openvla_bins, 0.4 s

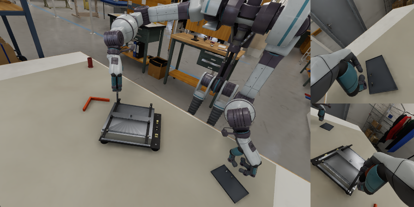R -212 -95 826, -13 77 62, 12 63 -77, 22, tips 21 35 153, 33 76 154, 8 78 154. L 386 304 690, -15 79 59, -64 -54 55, 1, tips 24 -42 133, 27 -74 135, 9 -54 92. Base. Camera 652, 15 -78 -60

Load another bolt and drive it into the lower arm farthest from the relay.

129 126 130 128 128 128 15 128 128 128 128 128 128 128 128 128 128 128 128 128 128 128 2 128 128 128 128 128 128 128 128 128 128 128 128
